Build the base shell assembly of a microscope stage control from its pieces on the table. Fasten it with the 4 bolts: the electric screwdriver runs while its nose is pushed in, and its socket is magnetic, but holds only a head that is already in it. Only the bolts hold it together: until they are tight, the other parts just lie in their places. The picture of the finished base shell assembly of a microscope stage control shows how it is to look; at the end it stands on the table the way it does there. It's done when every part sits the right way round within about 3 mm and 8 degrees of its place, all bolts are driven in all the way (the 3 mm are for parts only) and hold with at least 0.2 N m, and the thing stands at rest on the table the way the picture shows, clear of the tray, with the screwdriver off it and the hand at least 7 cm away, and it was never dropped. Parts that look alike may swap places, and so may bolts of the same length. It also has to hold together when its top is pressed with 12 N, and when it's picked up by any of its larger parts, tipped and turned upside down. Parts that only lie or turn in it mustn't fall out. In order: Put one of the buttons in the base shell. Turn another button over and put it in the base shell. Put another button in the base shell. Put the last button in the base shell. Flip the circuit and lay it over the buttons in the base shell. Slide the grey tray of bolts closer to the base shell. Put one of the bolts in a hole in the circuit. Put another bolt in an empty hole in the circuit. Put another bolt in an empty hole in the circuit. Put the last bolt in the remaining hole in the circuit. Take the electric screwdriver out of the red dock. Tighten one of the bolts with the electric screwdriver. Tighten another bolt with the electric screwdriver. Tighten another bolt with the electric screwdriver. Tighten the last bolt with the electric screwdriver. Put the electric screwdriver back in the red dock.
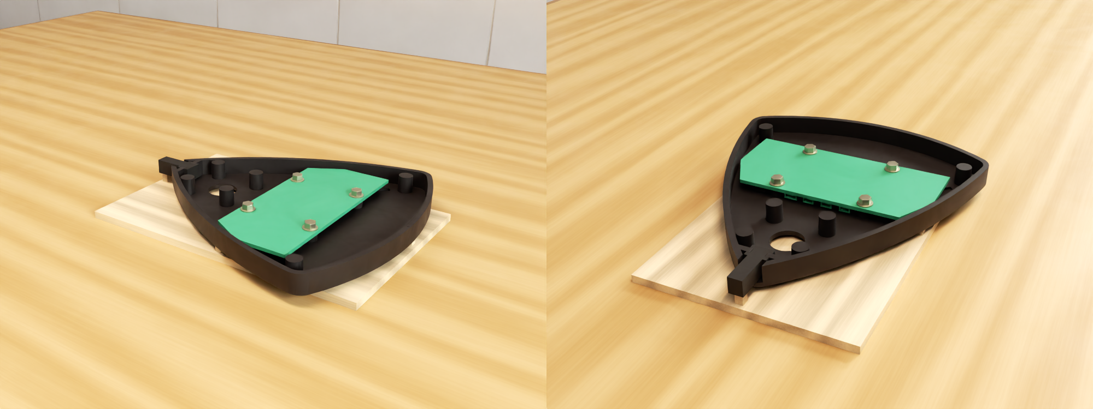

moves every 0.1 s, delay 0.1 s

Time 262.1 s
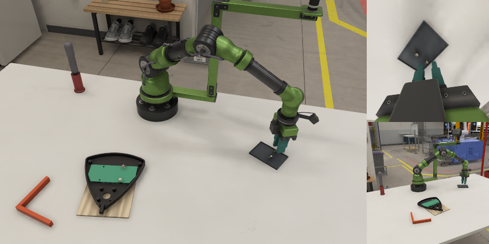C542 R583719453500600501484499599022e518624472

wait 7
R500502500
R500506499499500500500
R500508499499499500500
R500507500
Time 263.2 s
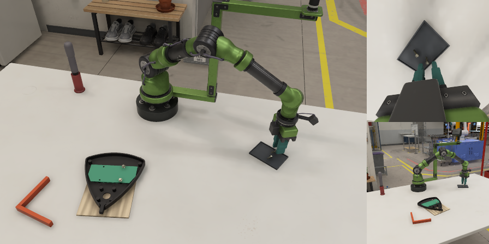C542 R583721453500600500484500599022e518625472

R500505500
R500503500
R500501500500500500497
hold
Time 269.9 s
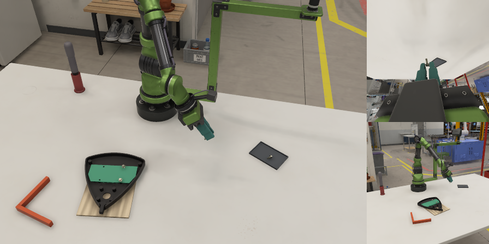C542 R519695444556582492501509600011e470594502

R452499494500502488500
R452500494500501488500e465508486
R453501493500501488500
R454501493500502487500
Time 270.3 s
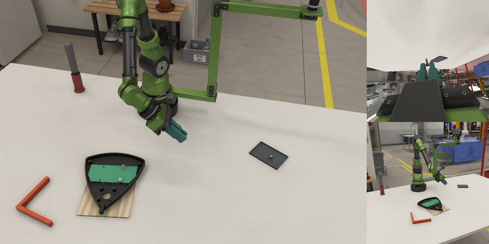C542 R497694441571570490506508599011e459596498

R454501494501502488500
R453502494501501488500
R453503494501501488500
R454504495501501488500
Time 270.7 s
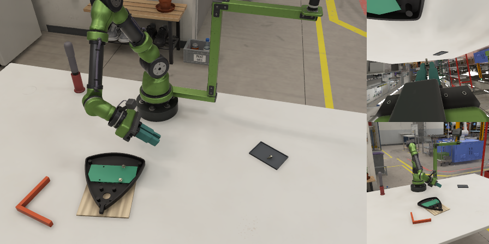C542 R479694438581557489510506599011e441603493

R455507495500501488500
R454509494500502489500
R454511493501501489500e467535491
R455514493501501489500
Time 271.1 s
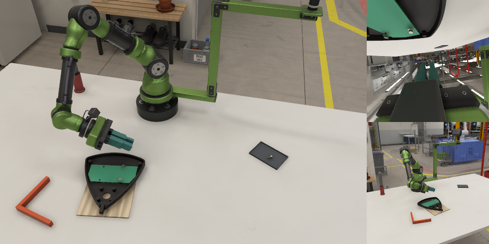C542 R456697435591539487513503599011e423616490

R460517493501501491500
R465520494501501493500
R474522496500500496500
R487522498
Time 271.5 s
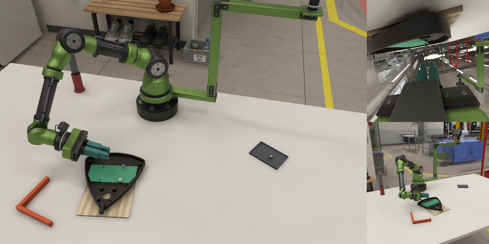C542 R437705432596525487514499599011e410634487

R496517499
hold
R500501500
hold
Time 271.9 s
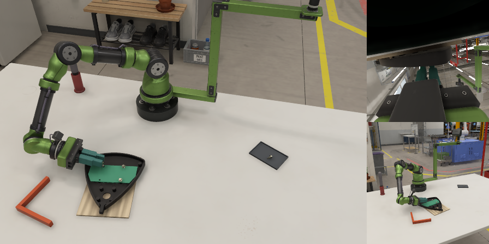C542 R433712431596524487514499599011e407642485

hold
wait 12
R500501500
R500503501
R501504502
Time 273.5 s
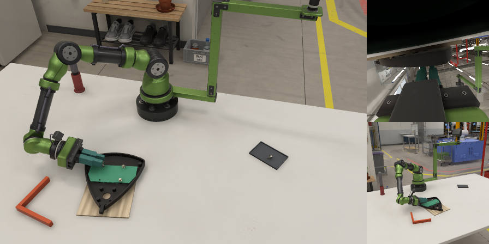C542 R434712431596524487514499599011e407641485

R501503501
R500502500
R499502500
R499502500
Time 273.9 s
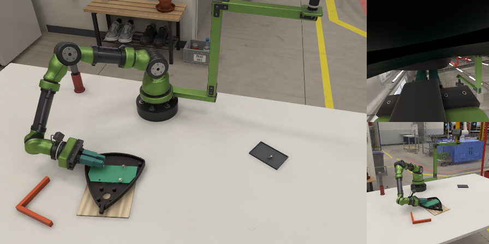C542 R434713432596524487514499599011e407642485

hold
R500501500
R500502499
hold
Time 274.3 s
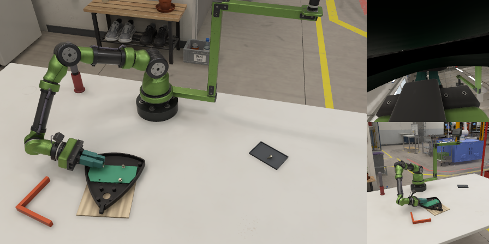C542 R434714432596524487514499599011e407643485

hold
hold
hold
hold
Re505496492
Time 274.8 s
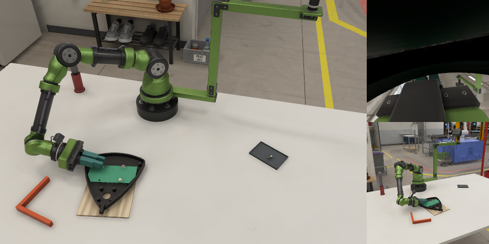C542 R434714432596524487514499599011e407643485

hold
hold
hold
hold
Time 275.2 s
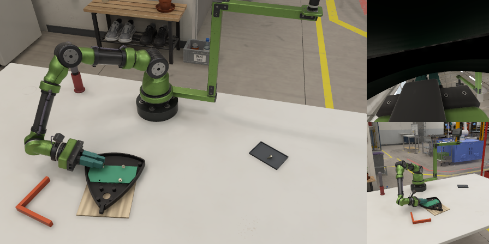C542 R434714432596525487514499599011e408642483

hold
hold
hold
hold
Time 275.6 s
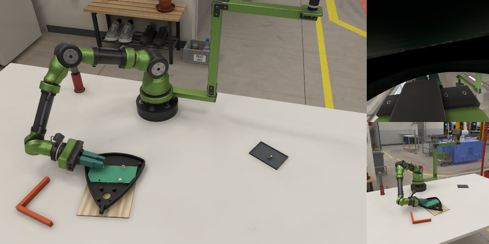C542 R434714432596524487514499599011e408642483

hold
hold
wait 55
R500500500500500500514
R500500500500500500506
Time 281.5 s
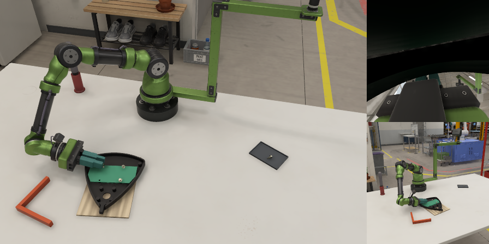C542 R434714432596524487514499599011e408642483

hold
hold
R501498501
R503487501
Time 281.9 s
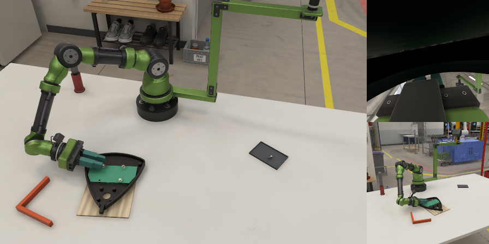C542 R434714432596524487514499599017e408642483

R509478501500500501500
R524478503498500506500
R538482505497499511504
R545487505496498513500
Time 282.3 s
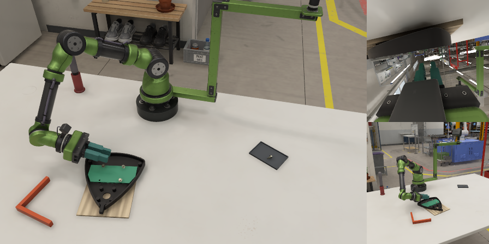C542 R441706433594530486514502599017e412632484

R546492505496498514500
R546495505496498514500
R546496504496497514505
R547498504497497514500
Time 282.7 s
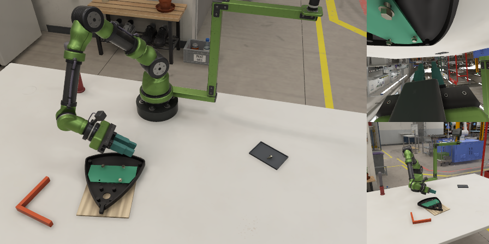C542 R462702435586549486509511599023e429613486

R547499504497497514500
R547499504497496514500
R547499505497496514500
R547500504497496514500
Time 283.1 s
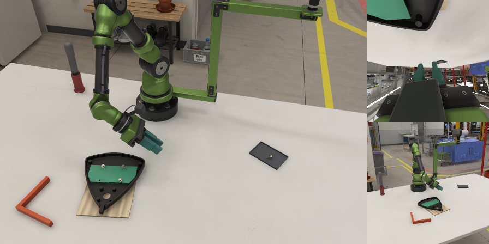C542 R483702437574566488501517599023e447602489

R546500504497496515500
R546500504497496515500
R546501505497495514500
R546501505498495514500
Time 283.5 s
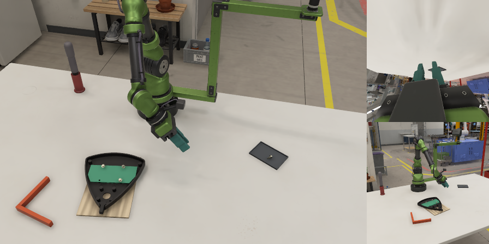C542 R504702439558581489490520597023e463596494

R546501505499495514500
R545502504499495513500
R545504504499495513500
R546503504499495513500
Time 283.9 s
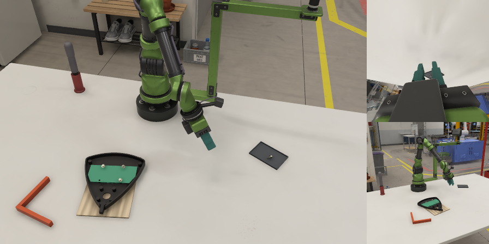C542 R522703442542590491478519596023e473595495

R547503505500495513500
R546504506500495513500
R546506506500495513500
R546507505500495513500
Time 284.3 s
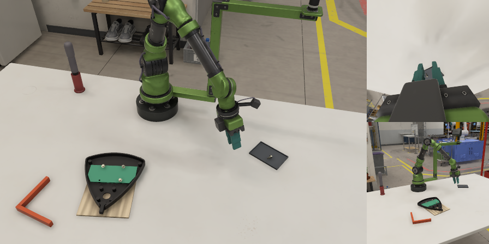C542 R545705444521598493465514593023e485599488

R546509505501495512500
R545511506501495512500e541526483
R543513505501495511500e538531480
R539517503501496508500e533534479
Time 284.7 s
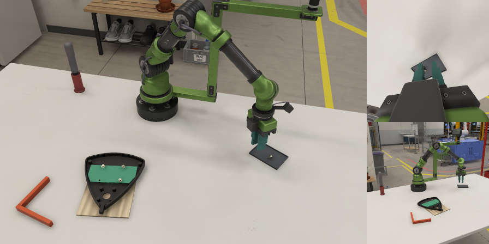C542 R565710447501600496456505590023e504608480

R533520502501497506500e527533481
R521521501e516526484
R510519500e506517487
R503511499
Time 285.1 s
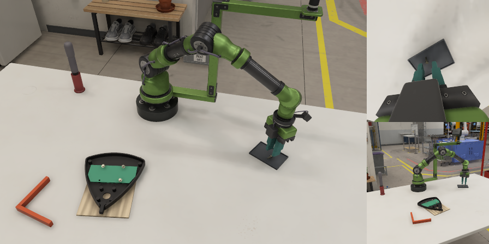C542 R577717448493600497453500588023e516622472

hold
hold
hold
hold
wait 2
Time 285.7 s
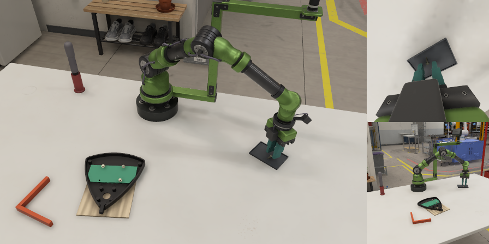C542 R577720447494600497453500588023e516624471

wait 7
R500501500
R501504501500499500500
R501507501
R501507500500499501500
R500506500
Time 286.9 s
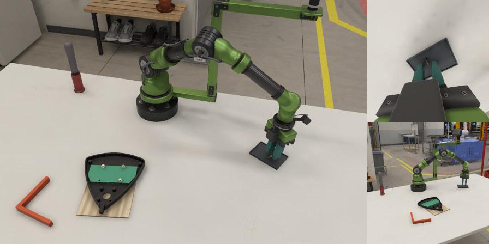C542 R578722448494600497452500588023e517625470

R500503500
R500502500500500499497
hold
R500501500500500500508
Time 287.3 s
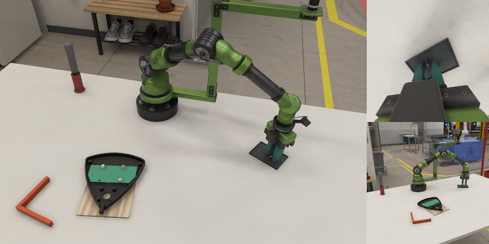C542 R578723448494600497452500588023e518626470

hold
R500501500500500500497
hold
hold
R500501500500500500508
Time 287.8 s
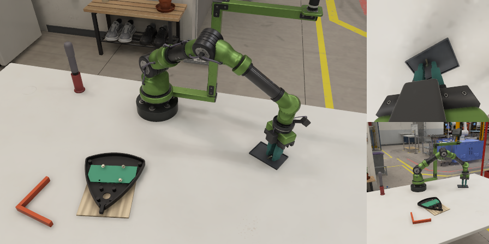C542 R578723448494600497452500588021e518626470

R500501500500500500497
hold
hold
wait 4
R500501500500500500497
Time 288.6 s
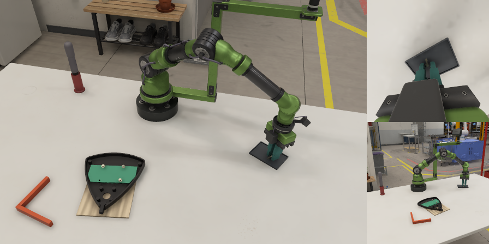C542 R578723448494600497452500588015e518626470

hold
R500501500500500500497
hold
hold
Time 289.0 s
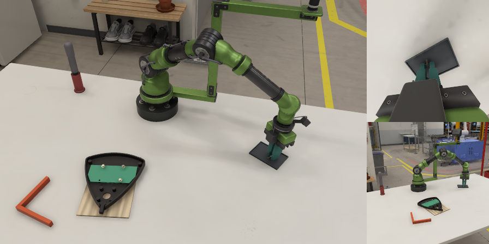C542 R578723448494600497452500588011e518626470

hold
R500501500500500500496
R500501500500500500508
hold
hold
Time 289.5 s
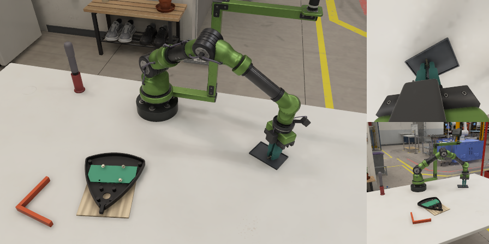C542 R578723448494600497452500588011e518626470

hold
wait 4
Re516492526
hold
R500501500
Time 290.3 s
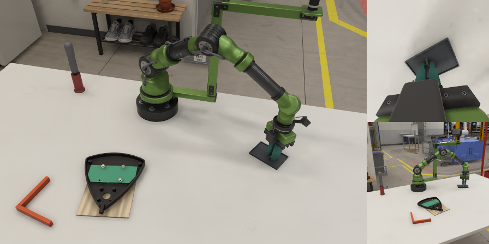C542 R578723448494600497452500588011e520625474

hold
hold
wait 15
R498494500499500501490e496497498
R496483500e489492496
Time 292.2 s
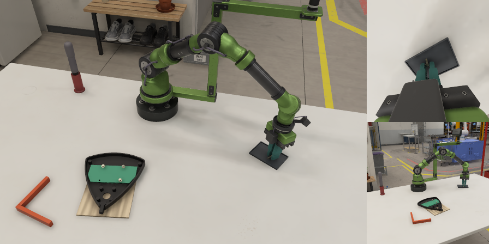C542 R578723448494600497452500588011e521624476

R488474497500501497500e474482493
R474471495500504492500e458471495
R463474493499505489500
R457480492499505489500
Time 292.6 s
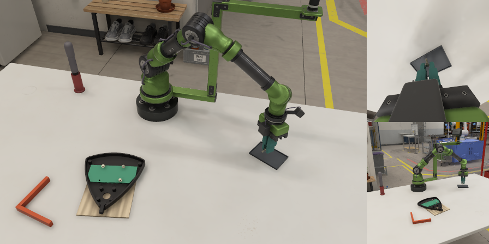C542 R569712446502600496455505589011e510616474

R455486492499506489500
R456490491500506488500
R456492490500506488500
R454493489500506488500
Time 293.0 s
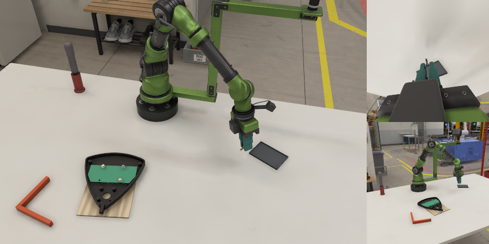C542 R550706442520598493465513593011e490603480

R452495490501505487500
R451496491501505487500
R452497491501506487500e468495514
R452498491501506487500
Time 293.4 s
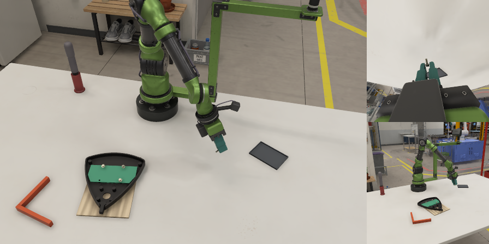C542 R529704438539592492476519595011e472598486

R453498491502506487500
R454498492502505487500e466504504
R453498492502505486500
R453498491502505486500
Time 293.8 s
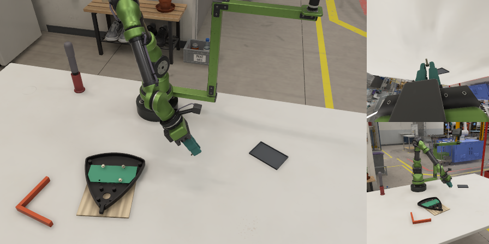C542 R508703434556582490489520597011e457599489

R453499491503504487500
R454501491503504487500
R455502490503504487500
R455502491503504487500
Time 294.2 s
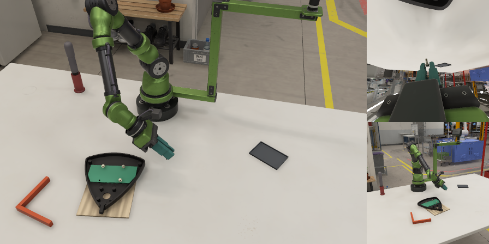C542 R487702430572569488500517599011e440605489

R454503491504504487500
R453503490504503487500e463531498
R453503489504503487500
R454504489503503487500
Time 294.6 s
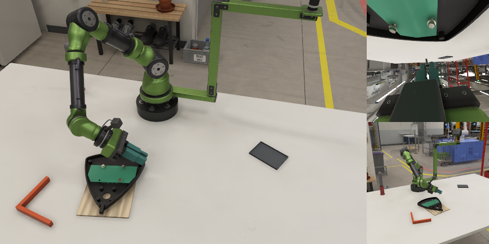C542 R467703425584553488508510599011e423617488

R455505490504503488500
R454506491504502488500e481533490
R455507491503502489500
R460509490503501492500
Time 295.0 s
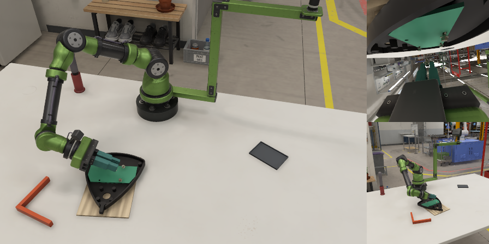C542 R446705420592537487513502599011e412632485

R469513492502501495500
R482515495
R492512498500500499500
R497506499
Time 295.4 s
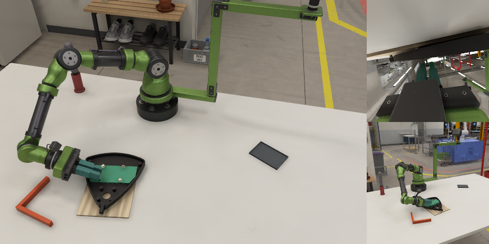C542 R434711418594531487514499599011e407646482

hold
hold
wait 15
R501501500
R501502501
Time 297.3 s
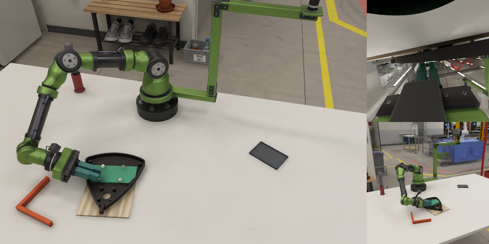C542 R434712417594531487514499599011e407647481

R501503501
R500503500
R500502500
R499501500
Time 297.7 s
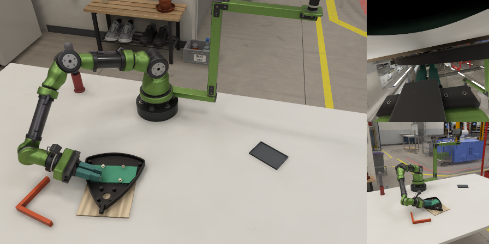C542 R434713418594531487514499599011e407648481

R499501500
R500502500
hold
R500501500
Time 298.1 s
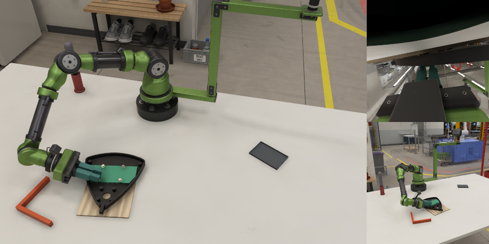C542 R434714418594531487514499599011e406648481

R500501500
hold
hold
hold
Re508492490
